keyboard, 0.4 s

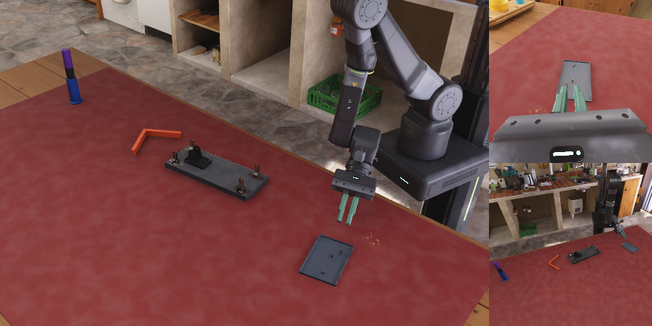R 256 899 999, -32 56 -76, -94 -10 32, 12. Base. Camera 971, 0 59 81, 100 0 0

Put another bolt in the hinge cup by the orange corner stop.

> d8 f26 s6 k3 e4 l4
